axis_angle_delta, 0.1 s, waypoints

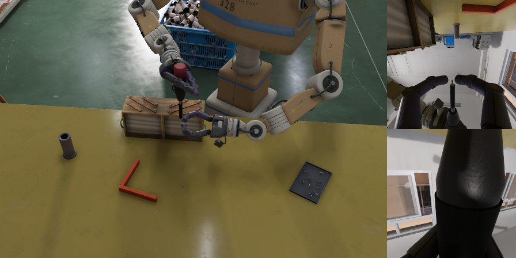R 614 100 1120, 66 75 3, -75 66 1, 0, tips 0 24 143, 0 31 158. L 560 53 936, 44 -90 0, 90 44 0, 11, tips 0 14 130, 0 -14 131. Base. Camera 1282 576 1781, -60 -39 -70, -56 83 1

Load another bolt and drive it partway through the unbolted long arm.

right position: -1.3 -0.3 -0.3; rotation: -0.58 0.57 -0.58 0.5; thumb: 0.5 3.6 -3.8; index: -0.4 -6.1 -2.2
left position: -1.5 1.2 0.3; rotation: 1.00 0.03 -0.06 0.1; gripper: 1.1; thumb: 0.0 0.0 0.0; index: 0.0 0.0 0.0
base: 0.0 0.0 0.0
